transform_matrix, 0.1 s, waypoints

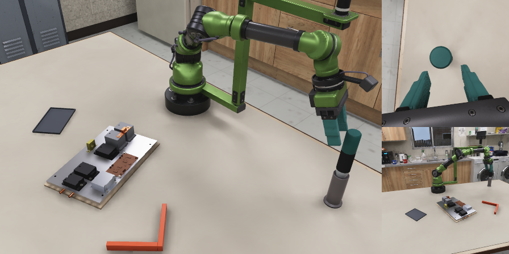R 49 594 217, -10 34 -94, 96 29 0, 56. Camera 781 890 757, -54 -60 -59, -74 67 0
matrix: -0.271 0.957 -0.099 0.049 0.896 0.289 0.337 0.594 0.351 0.003 -0.936 0.217; gripper: 0.056

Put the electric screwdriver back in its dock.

matrix: -0.269 0.957 -0.107 0.052 0.895 0.290 0.339 0.584 0.356 -0.005 -0.935 0.227
